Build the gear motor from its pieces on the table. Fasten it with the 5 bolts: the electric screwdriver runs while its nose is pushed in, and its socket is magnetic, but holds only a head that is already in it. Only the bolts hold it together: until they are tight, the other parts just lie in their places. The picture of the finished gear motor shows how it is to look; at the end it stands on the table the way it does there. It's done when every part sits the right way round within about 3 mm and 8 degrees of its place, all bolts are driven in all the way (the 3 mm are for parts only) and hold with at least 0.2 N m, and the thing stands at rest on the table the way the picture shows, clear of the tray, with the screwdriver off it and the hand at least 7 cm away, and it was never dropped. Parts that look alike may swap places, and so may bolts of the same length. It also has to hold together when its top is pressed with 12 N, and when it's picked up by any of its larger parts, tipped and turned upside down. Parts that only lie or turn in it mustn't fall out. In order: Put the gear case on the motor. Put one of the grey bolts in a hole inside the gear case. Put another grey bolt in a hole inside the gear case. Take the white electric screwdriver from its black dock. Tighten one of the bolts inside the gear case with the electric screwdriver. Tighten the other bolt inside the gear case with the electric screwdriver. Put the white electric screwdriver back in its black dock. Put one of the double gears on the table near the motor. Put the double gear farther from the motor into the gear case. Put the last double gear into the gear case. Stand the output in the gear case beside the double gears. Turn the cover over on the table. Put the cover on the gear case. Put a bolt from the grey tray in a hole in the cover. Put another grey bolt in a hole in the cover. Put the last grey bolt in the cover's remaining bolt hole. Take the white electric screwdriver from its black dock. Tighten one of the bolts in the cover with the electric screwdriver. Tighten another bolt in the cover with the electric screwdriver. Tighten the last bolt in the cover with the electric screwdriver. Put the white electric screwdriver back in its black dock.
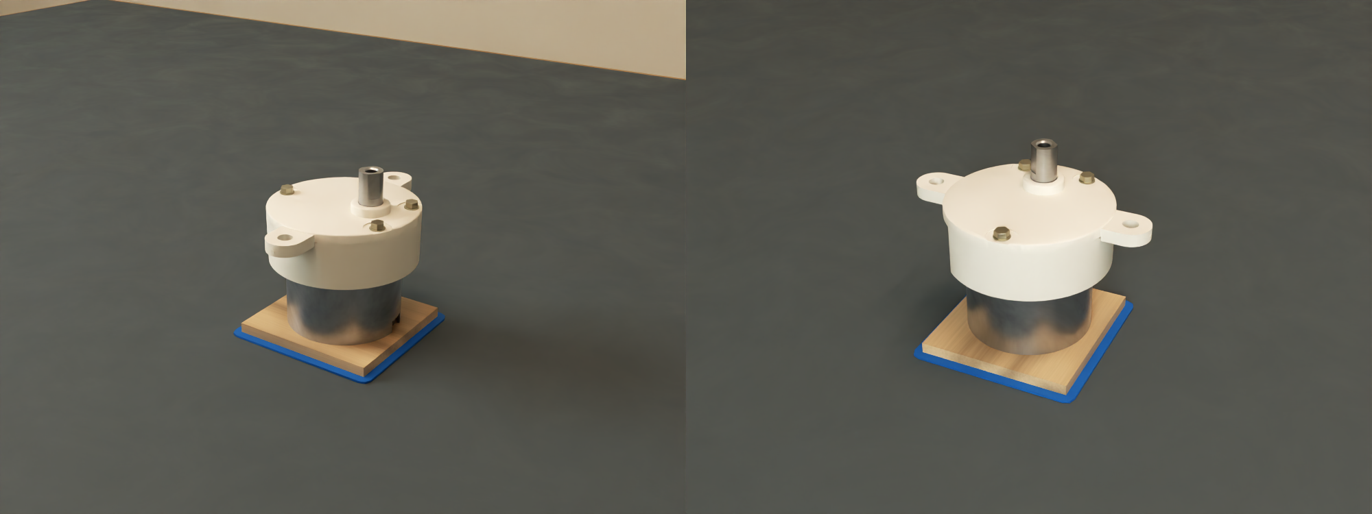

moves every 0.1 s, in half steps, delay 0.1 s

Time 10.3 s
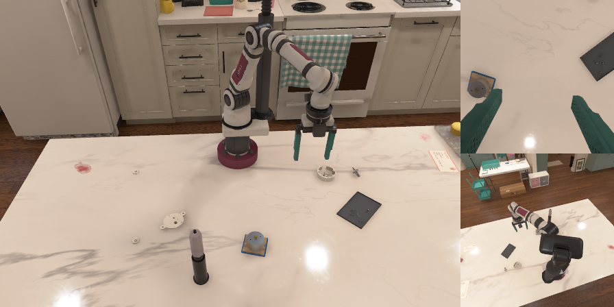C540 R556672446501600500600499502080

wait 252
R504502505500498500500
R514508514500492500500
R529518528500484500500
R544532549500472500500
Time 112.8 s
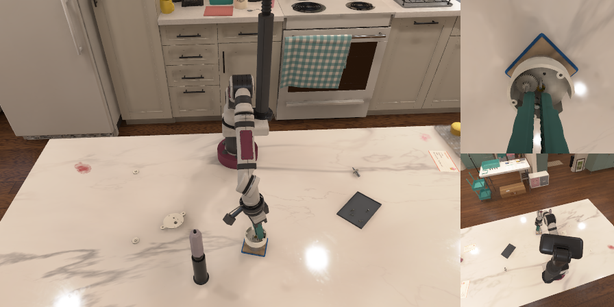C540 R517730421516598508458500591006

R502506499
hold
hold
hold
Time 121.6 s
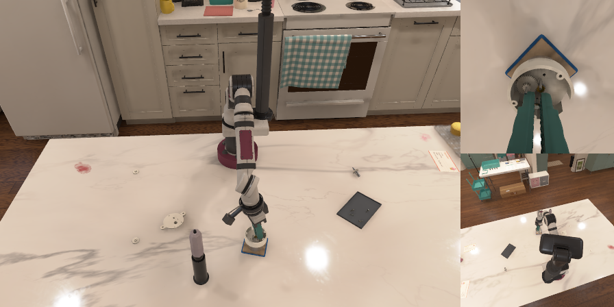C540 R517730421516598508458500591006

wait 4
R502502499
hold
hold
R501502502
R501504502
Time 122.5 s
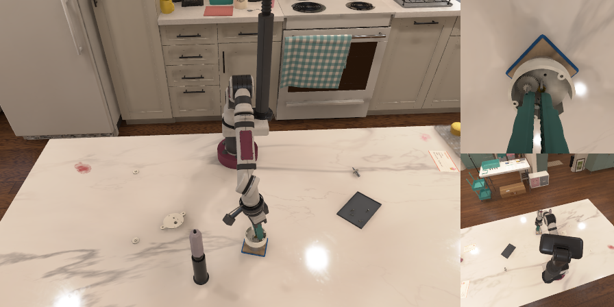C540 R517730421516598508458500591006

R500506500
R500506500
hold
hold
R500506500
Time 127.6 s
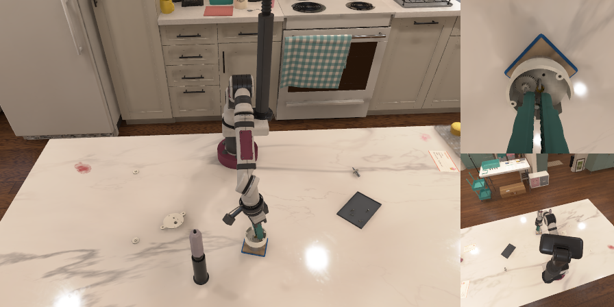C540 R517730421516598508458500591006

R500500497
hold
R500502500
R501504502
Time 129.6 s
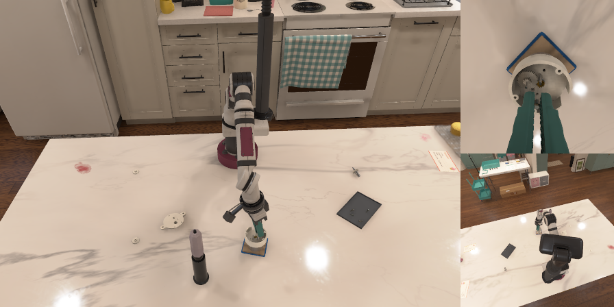C540 R517727421516598508458500591006

hold
hold
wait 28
R499506498495498497500
R500520497485498492500
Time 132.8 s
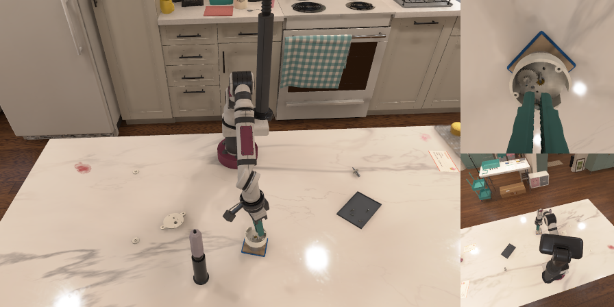C540 R517726421517598508457500591006

R499524498482500491500
hold
hold
hold
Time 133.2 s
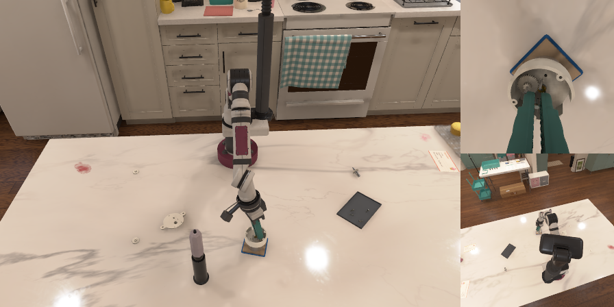C540 R517730421521598499457510590006

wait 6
R500502500
hold
hold
R501504502
R501506502
hold
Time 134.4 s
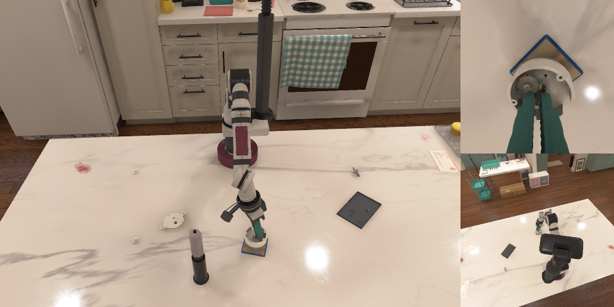C540 R517730421521598499457510590006

R502508499500500500500
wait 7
R502506499
R502502499
R503496500
R501496502
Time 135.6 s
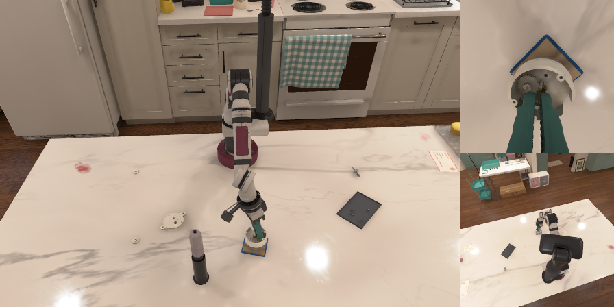C540 R517730421521598499457509590006

hold
hold
R500500500
R500504500
R500506500
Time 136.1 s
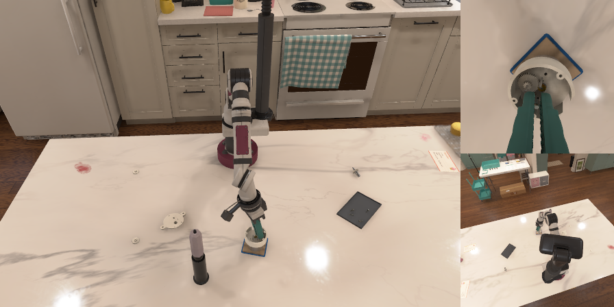C540 R517730421521598499457510590006

R500506500
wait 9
R500502500
R500496500
hold
hold
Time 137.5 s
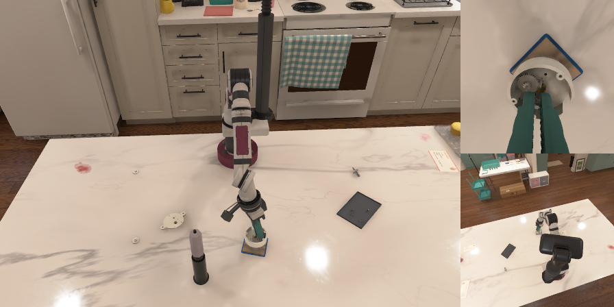C540 R517730421521598499457510590006

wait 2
R500502500
R499506498
R499506498
R498506501
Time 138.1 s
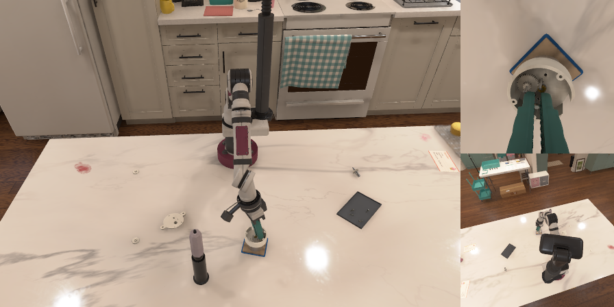C540 R517730421521598499457510590006

hold
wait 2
R500506500
hold
hold
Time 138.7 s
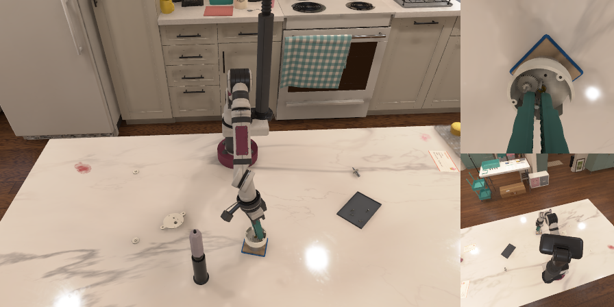C540 R517730421521598499457510590006

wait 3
R500502500
R500496500
R498494501
hold
hold
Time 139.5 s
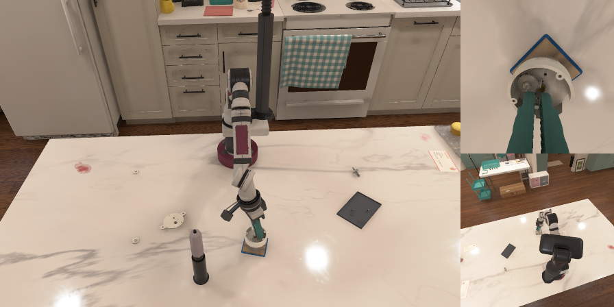C540 R517730421521598499457510590006

hold
R500502500
R500506500
R498508501
R498506501
R498506501
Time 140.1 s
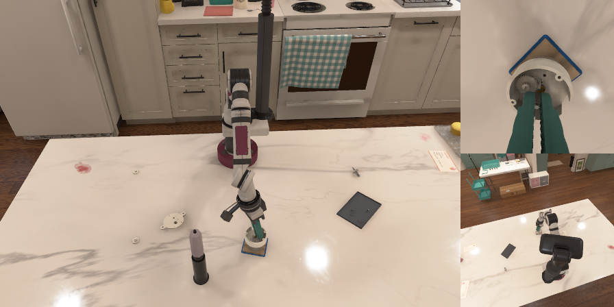C540 R517730421521598499457510590006

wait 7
R500504500
R500496500
R500486500
R502480499
R503480500
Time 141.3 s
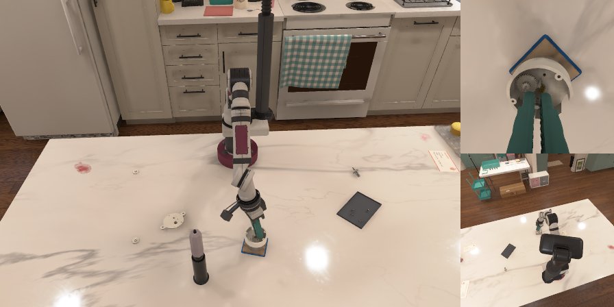C540 R517729421521598499457510590006

hold
R500496500
hold
hold
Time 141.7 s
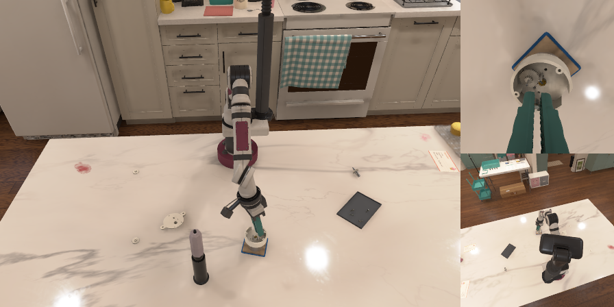C540 R517726421521598499457510590006

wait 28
R500502500502500499500
R502512499512500493500
R502522499520498486500
R502518499515498490500
